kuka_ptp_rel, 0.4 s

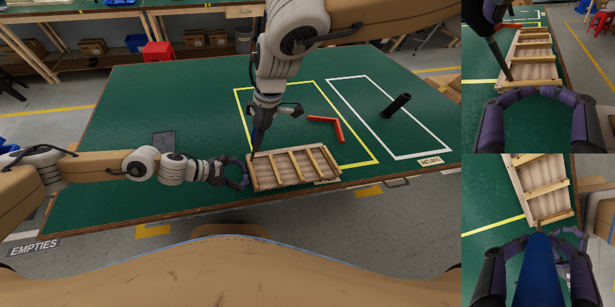R joints 120 3 -110 95 -69 25 12, 380 -76 149, 1 1 -100, -98 18 -1, 24, tips 0 -19 146, 0 22 146. L joints 57 32 -92 114 -16 -17 148, 317 -55 50, 16 -87 -47, -98 -18 0, 4, tips 0 10 130, 0 -10 131. Torso joints 419. Base. Head 0 57. Camera 99 1 515, 54 0 -84, 0 -100 0

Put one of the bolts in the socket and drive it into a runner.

R: PTP_REL {A1 -0.13, A2 -0.02, A3 -0.14, A4 -0.17, A5 0.06, A6 -0.08, A7 -0.17}
R: GRIP(9.8)
